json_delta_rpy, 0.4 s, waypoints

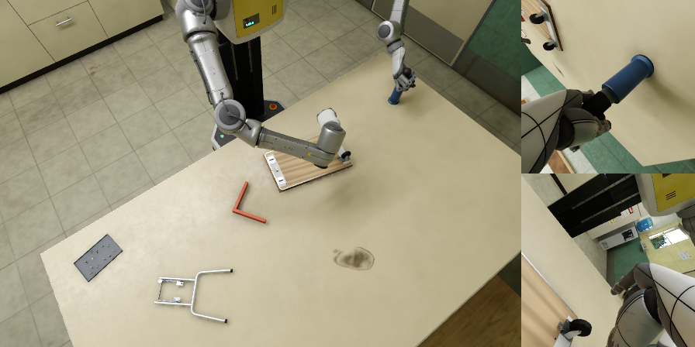R 559 24 869, 0 52 -85, -95 27 17, 73, tips 9 -10 133, 16 112 134, 7 47 80, -11 44 72. L 598 447 894, 85 48 -24, -35 84 42, 0, tips 25 -80 122, 25 -88 109, 5 -63 95, -13 -54 87. Base. Camera 1044 -586 1894, -41 23 -88, 57 82 -5

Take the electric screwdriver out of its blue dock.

{"right": {"position": {"x": -0.1, "y": -0.1, "z": 0.1}, "thumb": {"thumb_x": -0.2, "thumb_y": -0.2, "thumb_z": 0.2}, "index": {"index_x": 0.0, "index_y": 0.2, "index_z": 0.1}, "middle": {"middle_x": 0.0, "middle_y": 0.3, "middle_z": -0.7}, "ring": {"ring_x": 0.0, "ring_y": 0.0, "ring_z": 0.1}}, "left": {"position": {"x": 0.0, "y": -0.1, "z": 21.0}, "rotation": {"roll": -0.2, "pitch": -0.1, "yaw": 0.3}, "thumb": {"thumb_x": 4.0, "thumb_y": -15.1, "thumb_z": -12.1}, "index": {"index_x": -0.2, "index_y": 7.9, "index_z": -1.7}, "middle": {"middle_x": 0.0, "middle_y": 2.3, "middle_z": -4.1}, "ring": {"ring_x": 0.0, "ring_y": 0.7, "ring_z": -2.8}}, "base": {"forward": 0.2, "left": 0.0, "turn_left": 0.0}}
